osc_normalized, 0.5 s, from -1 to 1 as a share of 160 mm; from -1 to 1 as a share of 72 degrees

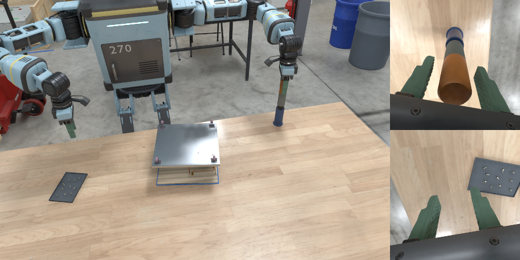R 422 -269 192, 0 0 -100, 100 9 0, 42. L 333 637 200, 0 0 -100, -96 29 0, 56. Base. Camera 1445 56 927, -77 12 -62, 18 98 -4

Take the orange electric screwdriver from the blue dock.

[0.000, 0.000, 0.000, 0.000, 0.000, 0.000, 0.23, 0.000, -0.005, -0.110, 0.000, 0.000, 0.000, -0.02, 0.000, 0.000, 0.000]
